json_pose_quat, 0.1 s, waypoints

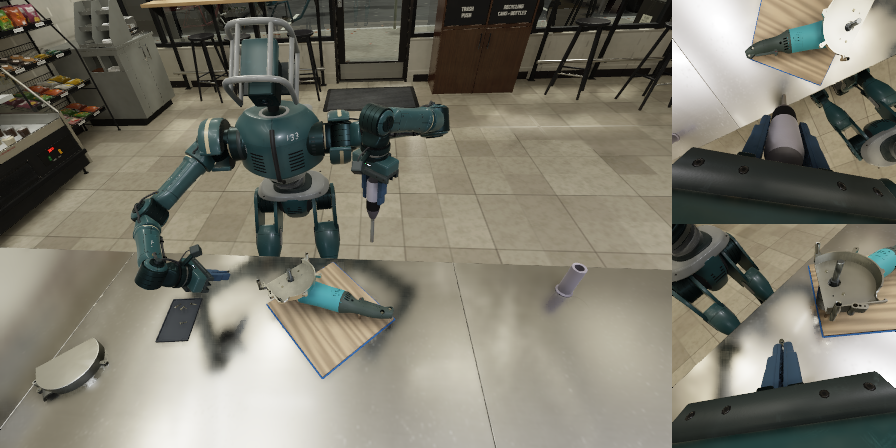R 456 -155 886, -49 55 -68, 72 69 3, 2. L 401 290 1106, 0 -1 -100, -73 -69 0, 38. Base. Camera 1075 204 1618, -75 -2 -67, 2 100 -6
{"right": {"position": [0.456, -0.155, 0.886], "rotation": [0.364, -0.355, -0.844, -0.172], "gripper": 0.002}, "left": {"position": [0.401, 0.290, 1.106], "rotation": [0.002, 0.919, -0.395, 0.002], "gripper": 0.038}, "base": [0.000, 0.000, 0.000]}

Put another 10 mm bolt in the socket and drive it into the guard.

{"right": {"position": [0.432, -0.119, 0.888], "rotation": [0.456, -0.341, -0.797, -0.203], "gripper": 0.003}, "left": {"position": [0.401, 0.290, 1.108], "gripper": 0.000}}
